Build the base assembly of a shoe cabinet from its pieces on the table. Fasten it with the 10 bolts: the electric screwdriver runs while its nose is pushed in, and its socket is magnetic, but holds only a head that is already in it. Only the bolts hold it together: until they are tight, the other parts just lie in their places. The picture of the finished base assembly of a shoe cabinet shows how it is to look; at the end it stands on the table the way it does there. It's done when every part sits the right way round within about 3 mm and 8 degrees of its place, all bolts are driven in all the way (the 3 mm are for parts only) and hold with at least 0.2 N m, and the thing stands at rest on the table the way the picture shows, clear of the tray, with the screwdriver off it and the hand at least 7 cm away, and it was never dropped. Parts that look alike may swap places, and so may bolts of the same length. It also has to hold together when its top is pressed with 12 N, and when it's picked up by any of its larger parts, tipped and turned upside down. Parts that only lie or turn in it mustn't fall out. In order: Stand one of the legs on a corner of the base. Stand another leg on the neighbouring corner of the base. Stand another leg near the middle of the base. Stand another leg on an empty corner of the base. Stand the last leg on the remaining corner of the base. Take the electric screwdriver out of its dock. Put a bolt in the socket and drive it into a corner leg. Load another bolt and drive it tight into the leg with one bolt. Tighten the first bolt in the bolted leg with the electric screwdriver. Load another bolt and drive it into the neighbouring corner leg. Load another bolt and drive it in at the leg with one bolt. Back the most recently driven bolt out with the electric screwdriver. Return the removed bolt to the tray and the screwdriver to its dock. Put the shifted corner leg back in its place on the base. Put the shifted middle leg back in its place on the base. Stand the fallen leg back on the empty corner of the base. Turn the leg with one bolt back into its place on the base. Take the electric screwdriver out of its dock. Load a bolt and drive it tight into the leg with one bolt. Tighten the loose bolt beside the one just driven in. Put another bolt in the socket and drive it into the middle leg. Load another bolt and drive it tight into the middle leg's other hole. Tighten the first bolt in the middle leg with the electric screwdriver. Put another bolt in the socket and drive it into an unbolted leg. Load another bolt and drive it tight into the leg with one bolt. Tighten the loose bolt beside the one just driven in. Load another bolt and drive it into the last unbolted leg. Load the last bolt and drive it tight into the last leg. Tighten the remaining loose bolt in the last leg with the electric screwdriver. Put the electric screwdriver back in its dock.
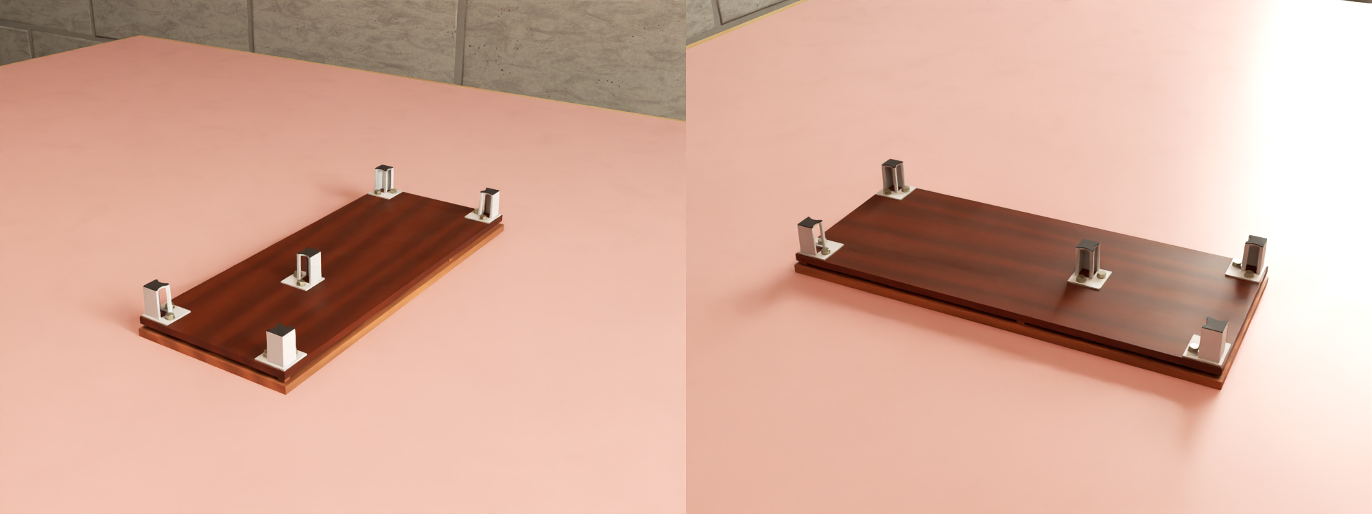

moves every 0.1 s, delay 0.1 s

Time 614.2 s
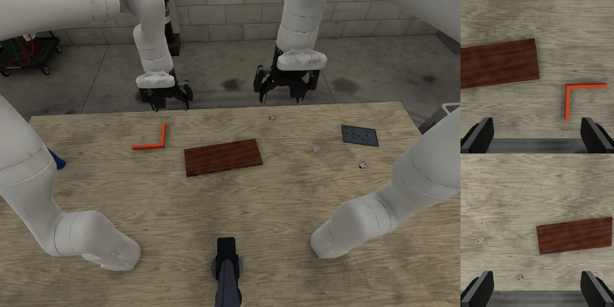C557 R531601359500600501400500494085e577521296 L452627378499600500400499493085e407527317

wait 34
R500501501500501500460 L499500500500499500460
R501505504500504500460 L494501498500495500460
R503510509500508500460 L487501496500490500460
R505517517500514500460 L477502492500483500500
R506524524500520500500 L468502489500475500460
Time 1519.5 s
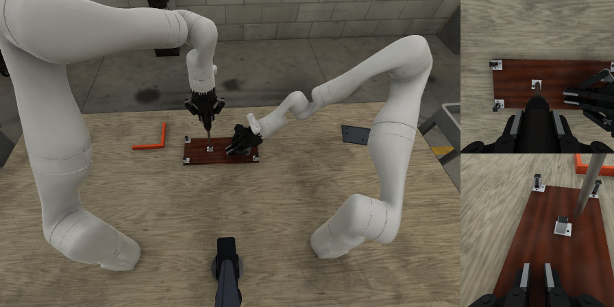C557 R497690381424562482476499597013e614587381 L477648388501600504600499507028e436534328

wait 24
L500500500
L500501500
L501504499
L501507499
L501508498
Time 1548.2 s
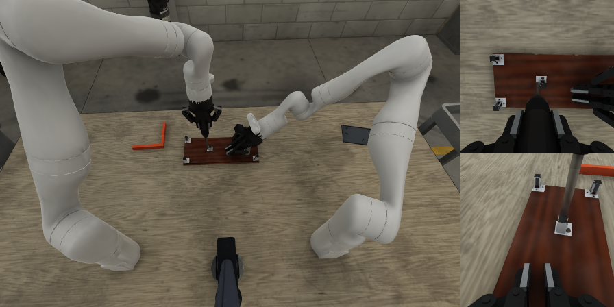C557 R497690381424562482476499597013e614587381 L475654385501600504600499507028e435534328

L501501500
L501502500
L500502500
L500502500
L500503500
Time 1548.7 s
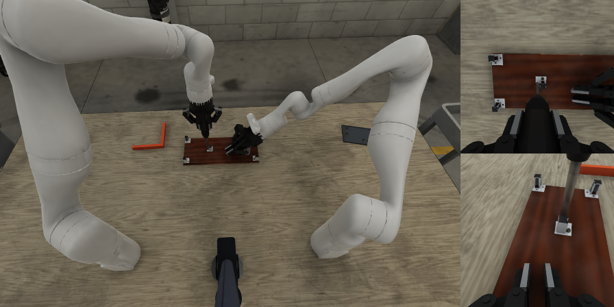C557 R497690381424562482476499597013e614587381 L475656385501600504600499507028e435534328

L499503499
L499504499
L499505499
L499506499
hold
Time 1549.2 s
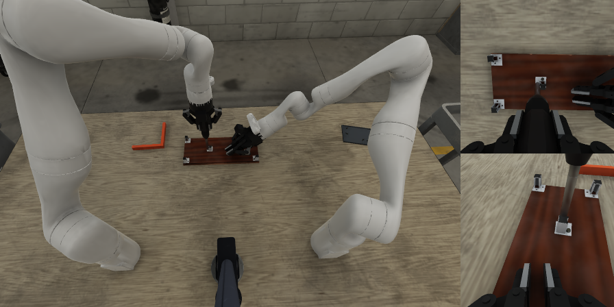C557 R497690381424562482476499597013e614587381 L475656385501600504600499507028e435534328

hold
hold
L499505498
L500505498
L500505499
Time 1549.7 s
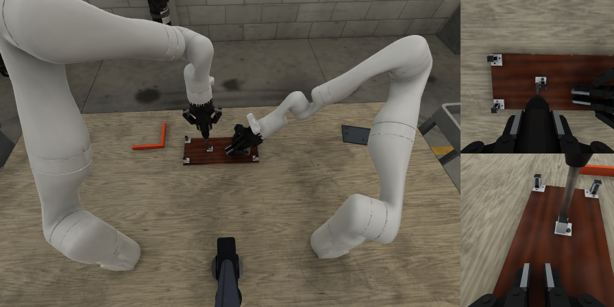C557 R497690381424562482476499597013e614587381 L475656385501600504600499507028e435534328

hold
L499505500
hold
hold
L500503499
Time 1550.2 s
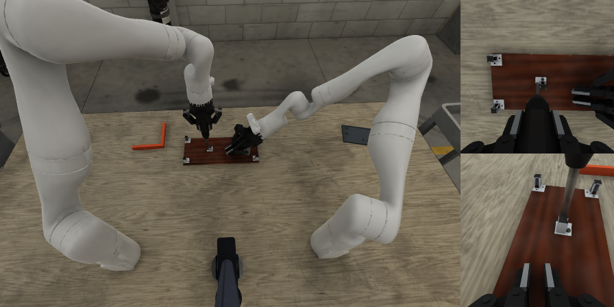C557 R497690381424562482476499597013e614587381 L475657385501600504600499507028e435535328

L501500500
L501499500
hold
hold
L500500500
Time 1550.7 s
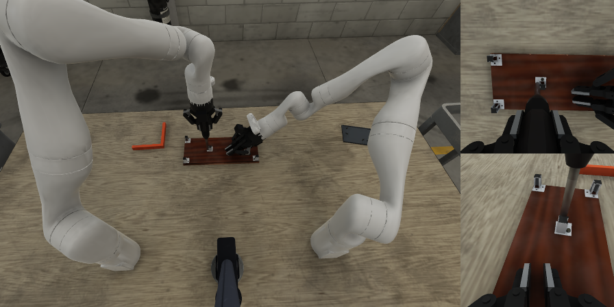C557 R497690381424562482476499597013e614587381 L475657385500600504600499507028e436535329

hold
hold
hold
hold
hold
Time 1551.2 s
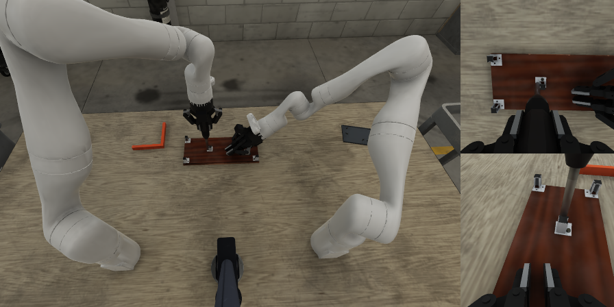C557 R497690381424562482476499597013e614587381 L475657385500600504600499507028e436535329

hold
hold
hold
hold
hold
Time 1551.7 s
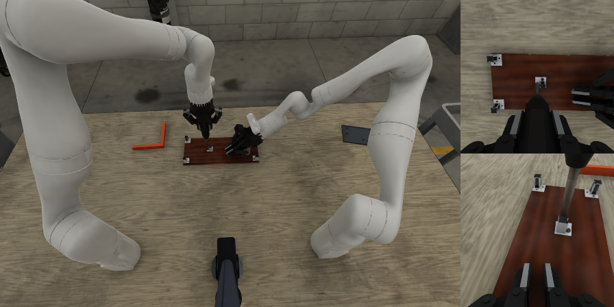C557 R497690381424562482476499597013e614587381 L475657385500600504600499507028e436535329

L500502500
L499504499
L499506499
L499506498
hold
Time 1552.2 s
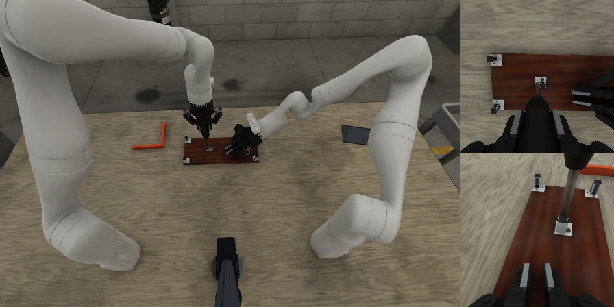C557 R497690381424562482476499597013e614587381 L475657385501600504600499507028e436535328

hold
L499505499
hold
hold
hold
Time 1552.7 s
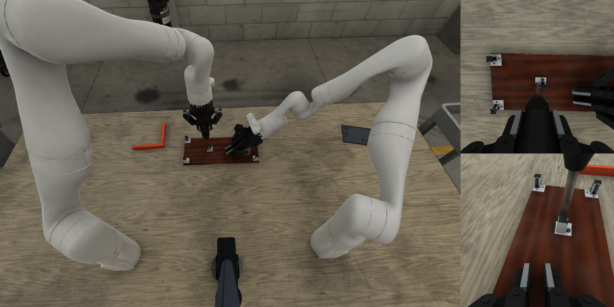C557 R497690381424562482476499597013e614587381 L475657385501600504600499507028e436535328

hold
hold
hold
L500505499
hold
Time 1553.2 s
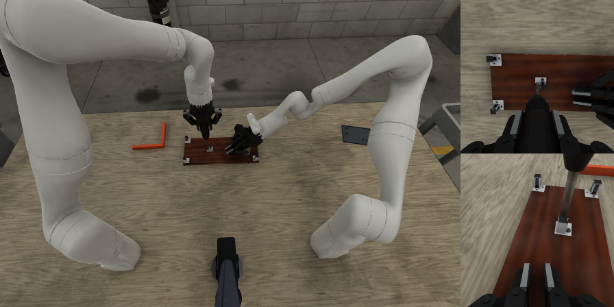C557 R497690381424562482476499597013e614587381 L475657385501600504600499507028e436535328

hold
hold
hold
L499504499
hold
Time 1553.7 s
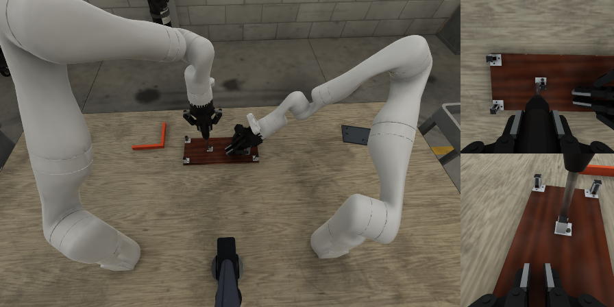C557 R497690381424562482476499597013e614587381 L475657385501600504600499507028e436535329

hold
hold
L500501499
L500498500
hold
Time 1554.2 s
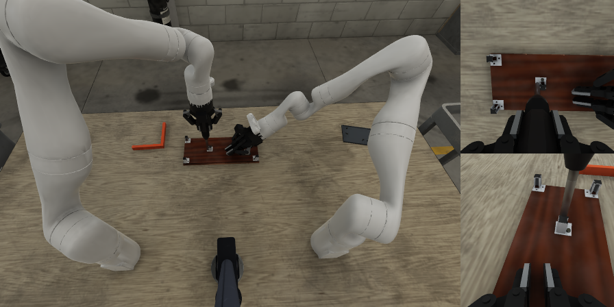C557 R497690381424562482476499597013e614587381 L475657385501600504600499507028e436535329

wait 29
L500499500
L500498500
L500497500
L500494500
L499492500
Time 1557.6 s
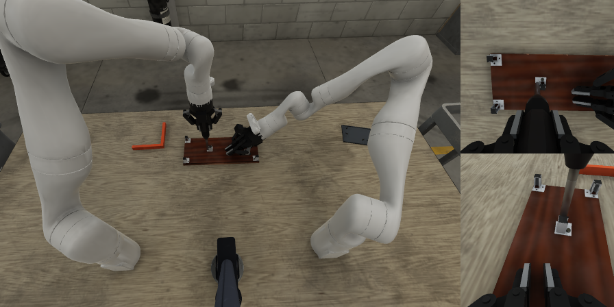C557 R497690381424562482476499597013e614587381 L475657385501600504600499507028e435534328

L499490500
R501501500 L498491500
R502497500 L499489501
R505490501 L499488500
R509484503500501500500e502480489 L499488500
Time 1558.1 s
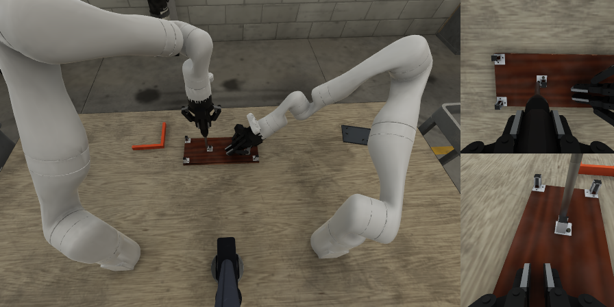C557 R497689381424562482477500597013e615585380 L474652385501600504600499507028e434533326

R515482504497503498500 L499490500
R522483505494505497497 L500493500
R528486506489510494500
R531491506485514491500
R533494506481518489500
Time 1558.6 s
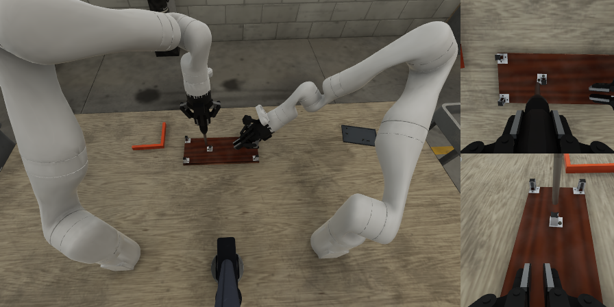C557 R508680383426565483488512599010e614569371 L474648385501600504600499507028e433532325

R535498507479521488500
R534500507478522488500
R534501507479523488500
R533501507480523488500e477478488
R532501507481523488500
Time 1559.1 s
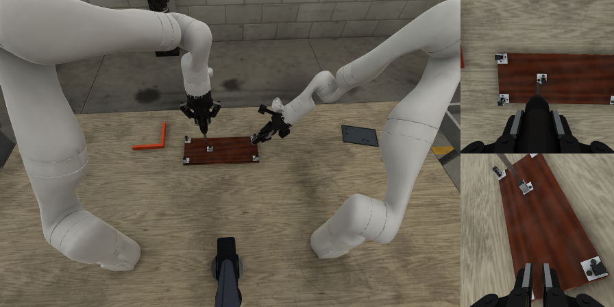C557 R525680386433573484528544586010e608557364 L474648385501600504600499507028e433532325

R531501507483523489500
R533501507483523489500
R533501506483523489500
R532500506484524489500
R531500505485524489500
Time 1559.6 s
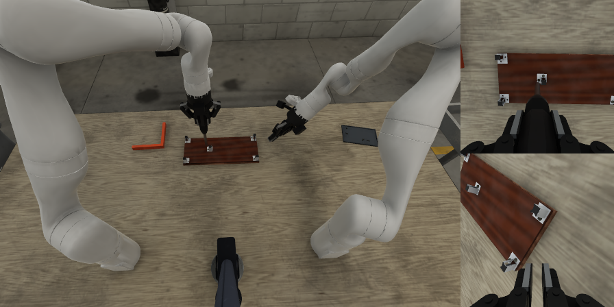C557 R544680390443581486571557542010e598548358 L474648385501600504600499507028e433532325

R533500506486525489500
R533500506486525490500
R532500506487525490500
R531501506487525490500
R531500506488526490500
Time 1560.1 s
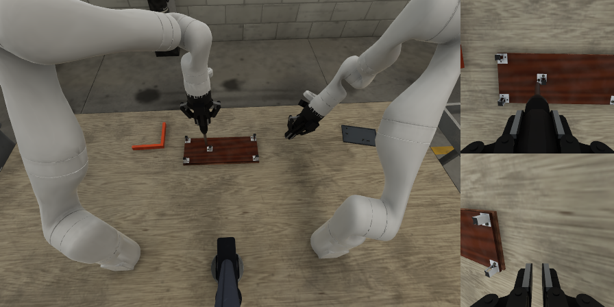C557 R562680393453587489588546489010e592545356 L474648385501600504600499507028e433532325

R531500506489527490500
R531500505489527490500
R532501506490527490500
R532500507491527491500
R531501506491528491500
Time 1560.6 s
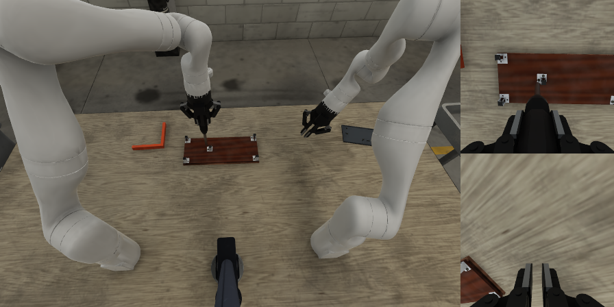C557 R577680395462592492578527444010e588545356 L474648385501600504600499507028e433532325

R532502505491528491500
R531501506492529491500
R533500507493529491500
R532500506494529491500
R533500506495530491500
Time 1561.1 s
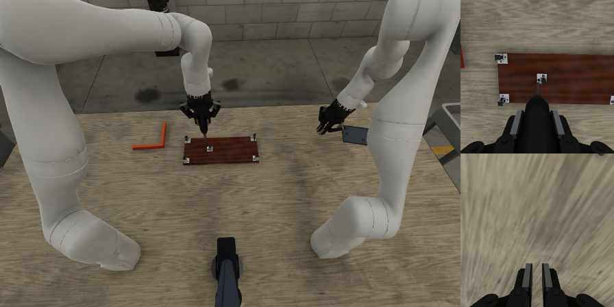C557 R594680399473596495540506408010e583546359 L474648385501600504600499507028e433532325

R533499508495531491500
R533500508496531492500
R533500508497531492500e490510511
R533500506497531492500
R533502506498531492500
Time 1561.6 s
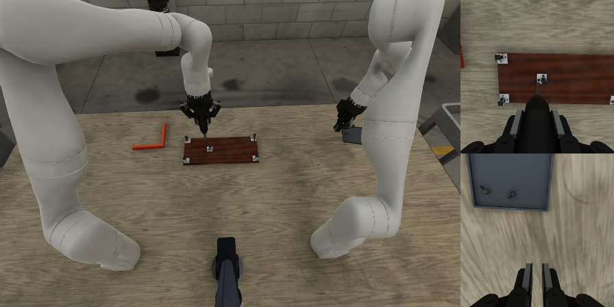C557 R614680402488599498478496403010e578551364 L474648385501600504600499507028e433532325

R533502506500530493500
R529507504500526494500
R524511504500522495500
R516516502500515496500
R510517501501508497500
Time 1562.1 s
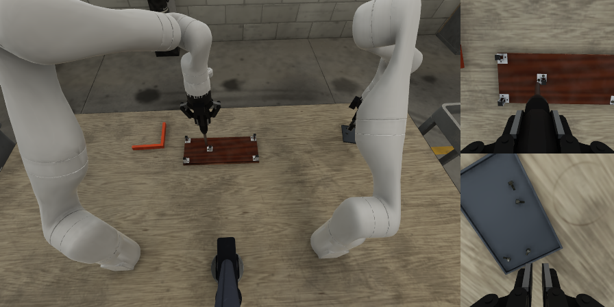C557 R629684405498600500434499424010e577558371 L474648385501600504600499507028e433532325

R504516500501503499500
R501512501
R500506501500500500500
hold
hold
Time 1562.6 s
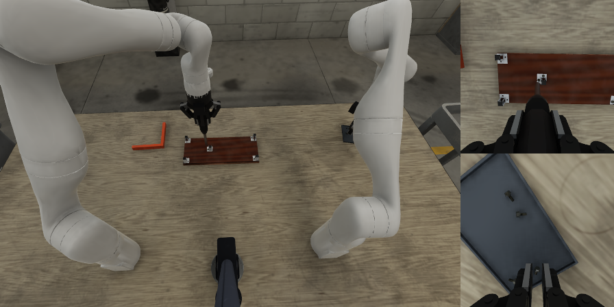C557 R630690405500600501431501428010e578561373 L474648385501600504600499507028e433532325

hold
hold
hold
R500500500
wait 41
R500501500500503500500
R500502500500506500500
R499504499500510500500
R500506499500514500500
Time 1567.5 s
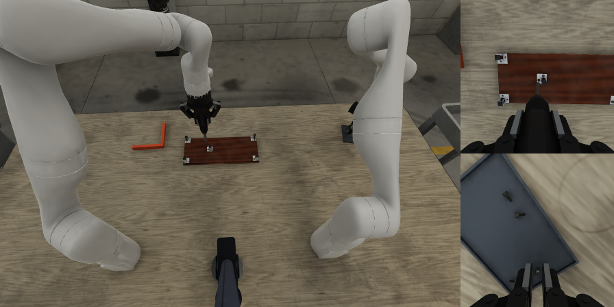C557 R630690405500600501428501431010e578561373 L474648385501600504600499507028e433532325

R500508499500514500500
R500508499500512500500
R499506499500507500500
R500505499500503500500
hold
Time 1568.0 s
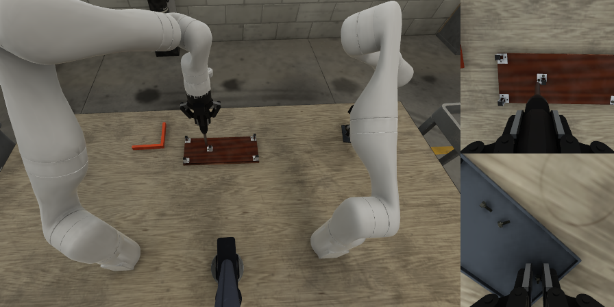C557 R630694405500600501415501447010e576564376 L474648385501600504600499507028e433532325

hold
R500502499500500500495
R500502499500500500495
R500502499500500500495
R500502500500500500491
hold
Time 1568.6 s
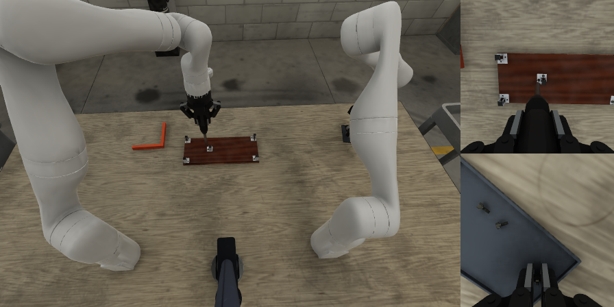C557 R630694404500600501415501448006e576564376 L474648385501600504600499507028e433532325

hold
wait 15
R501501499
R502501499
R505500498
R507500497
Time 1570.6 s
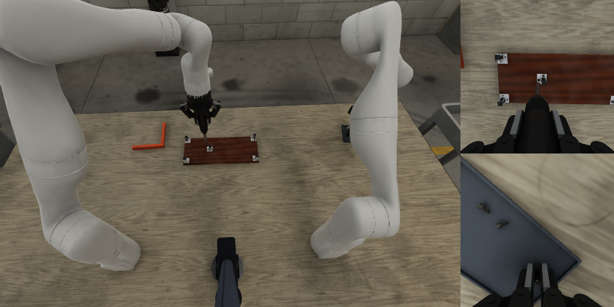C557 R631694404500600501415501448006e577564376 L474648385501600504600499507028e433532325

R508500497
R506500498
R504501499
R502502500500500500515
R502502500500500500505
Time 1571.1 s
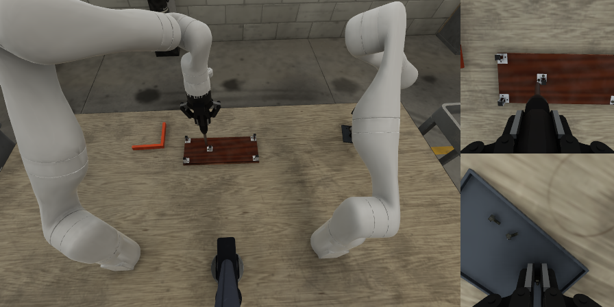C557 R634694403500600501415501448006e579564376 L474648385501600504600499507028e433532325

hold
R499501499
hold
hold
hold
hold
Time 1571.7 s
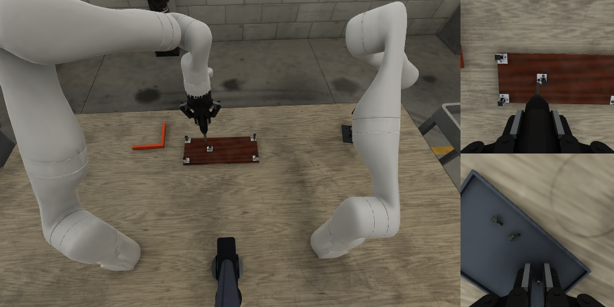C557 R634694403500600502415501448011e579564376 L474648385501600504600499507028e433532325

hold
hold
hold
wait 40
R499500499
R499498500
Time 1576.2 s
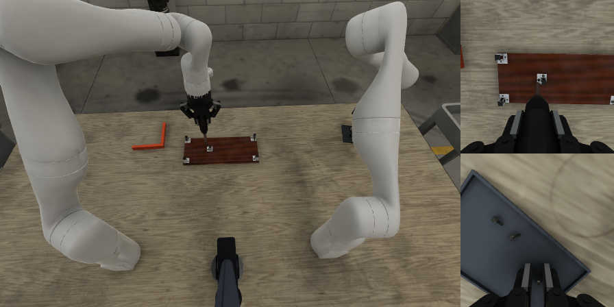C557 R634694403500600502415501448011e579564376 L474648385501600504600499507028e433532325

R498495501
R498493504
R496494506
R495495508
R495495509
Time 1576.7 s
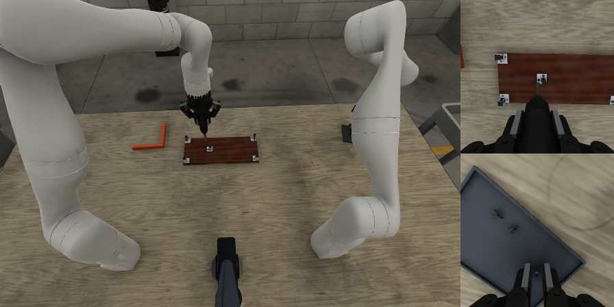C557 R633692405500600501415501448011e578564375 L474648385501600504600499507028e433532325

R496496507500500500503
R497499505499500500503
R498500503500500500503
R499500501500500500495
hold
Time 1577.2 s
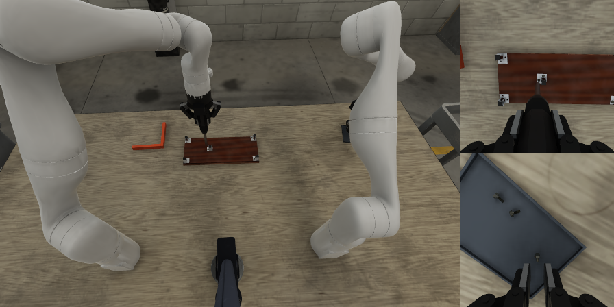C557 R631690408500600501415501448014e576564376 L474648385501600504600499507028e433532325

hold
hold
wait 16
R500502500500499500500
R500504500500498500500
R500508500500498500500
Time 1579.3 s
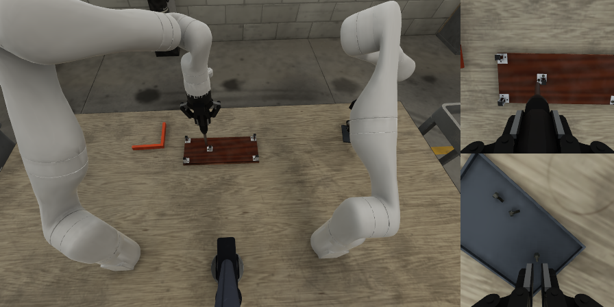C557 R631690408500600501415501447008e576564376 L474648385501600504600499507028e433532325

R500509501500498500500
R500508500
R500505500
hold
R500502500
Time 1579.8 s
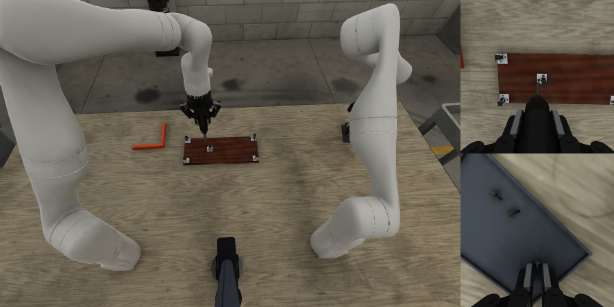C557 R631694408500600501416501445008e577566377 L474648385501600504600499507028e433532325

R500502500500500500495
hold
hold
R500502500500500500494
hold
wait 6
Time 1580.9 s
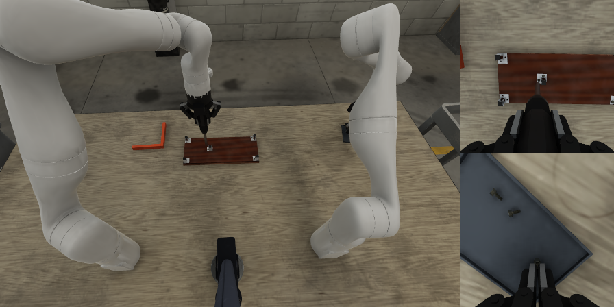C557 R631694408500600501416501445002e577566377 L474648385501600504600499507028e433532325

hold
hold
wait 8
R500501500 L501498500500501499500
R500499500 L504495499501503498500
R500495500 L508492497502506496500
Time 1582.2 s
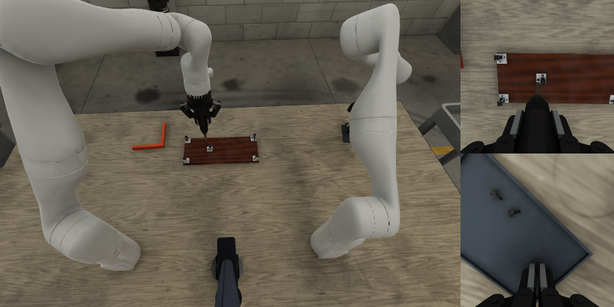C557 R631694408500600501416501445002e577566377 L474648385502600504600498506028e433532325

R499488500500499500500e495495497 L514487495503511492500
R497483500500497501500 L518483494503515489500
R493483499500492502500 L524478493505518487500
R489486498499487503500 L526477491507519487500e475492487
R484490496499481504500 L526478490508519487500
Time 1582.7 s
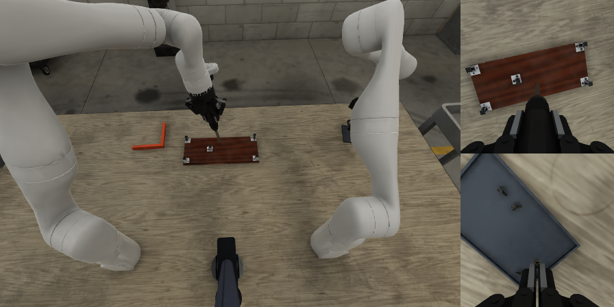C557 R629687407498600501421499438002e576562374 L484640381520598508596482480028e426529319

R480495495500476505500 L523482492508517487500
R477497494501473506500 L521489495507514489500
R475498494501471506500 L519495497506511491500
R474498494502470506500 L516503498504508494500
R474498494502470507500 L512508500502505497500
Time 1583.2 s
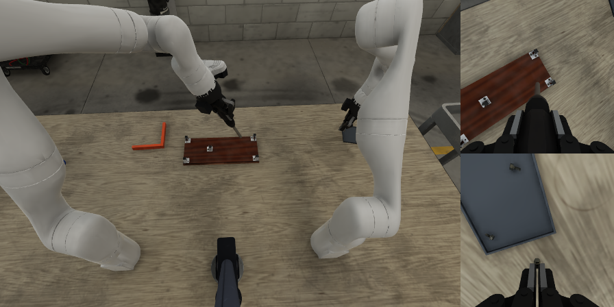C557 R618685405489599499459494409002e578556369 L495634378541590512582469452028e417526315

R475497494503470507500 L508509501
R475497494503470507500 L505507500500501499500
R473498493504471508500
R474498493505471508500 L500501500
R475498493506471508500
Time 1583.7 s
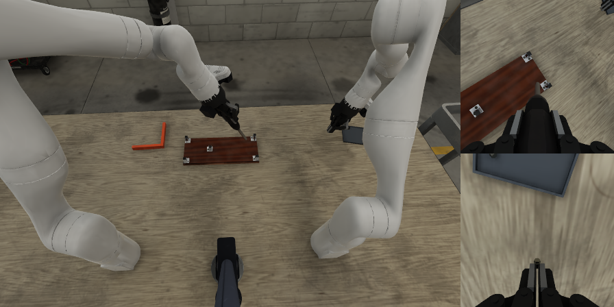C557 R604684402478597495514499401002e583551364 L498638378543590512580468449028e418528318

R475497495506472508500
R475497495507472508500
R475498494507472508500
R475498493508472508500
R476497493509473508500e508497495
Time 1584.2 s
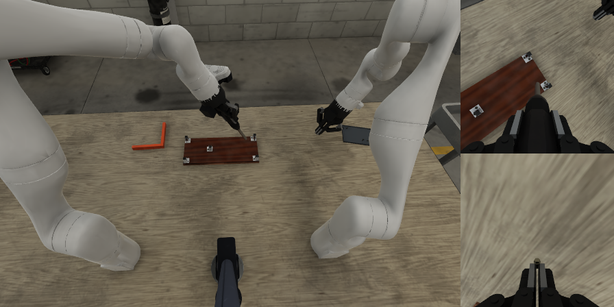C557 R589683399466594492565517426002e589548360 L498638378543589512580468449028e418528318

R476497494509473509500
R476497494510473509500
R476498494510474509500
R475498495511474509500
R476498495511474509500
